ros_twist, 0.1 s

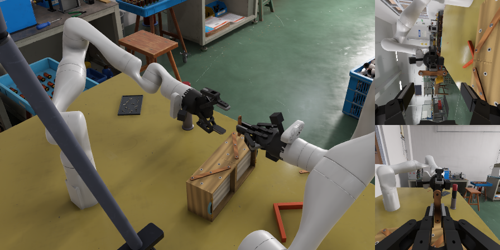R 422 -26 243, 0 100 -2, 100 0 0, 12. L 424 58 238, 1 -99 -11, -5 11 -99, 85. Camera -348 -544 945, 57 56 -60, 68 -73 -4

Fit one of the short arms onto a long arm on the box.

right_twist: {linear: {x: 0.000, y: 0.007, z: 0.003}, angular: {x: 0.00, y: 0.00, z: 0.00}}
right_gripper: {position: 0.008}
left_twist: {linear: {x: -0.009, y: -0.035, z: 0.008}, angular: {x: -0.26, y: -0.12, z: -0.03}}
left_gripper: {position: 0.085}
